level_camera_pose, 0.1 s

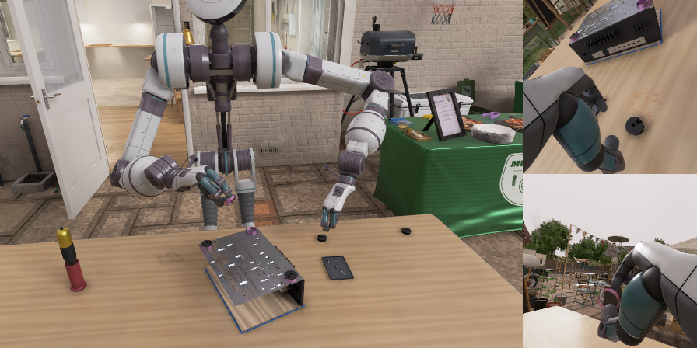R -91 452 811, 78 54 -33, 23 -73 -65, 16, tips 23 32 134, 26 82 135, 9 56 79. L 255 716 1081, 0 100 0, 51 0 86, 29, tips 24 -24 134, 24 -92 135, 9 -55 93. Base. Camera 782, 0 42 91, 100 1 0
R477613453578554467523427435016t500500500i500500500m500500500 L564679520500600500551500586029t500500500i500500500m500500500 B500500500

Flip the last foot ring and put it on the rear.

R478615450572560464524431432001t500506497i501492497
